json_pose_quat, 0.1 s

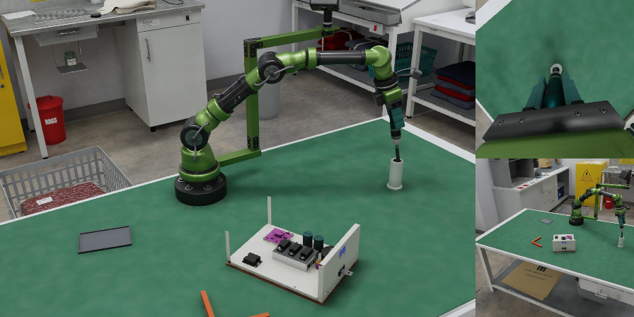R 294 539 231, 12 30 -95, 93 -38 0, 32. Camera 1417 -569 905, -79 40 -46, 47 88 -4
{"arm": {"position": [0.294, 0.539, 0.231], "rotation": [0.092, -0.819, -0.551, -0.136], "gripper": 0.032}}

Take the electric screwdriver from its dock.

{"arm": {"position": [0.288, 0.527, 0.256], "rotation": [0.107, -0.815, -0.548, -0.158], "gripper": 0.000}}
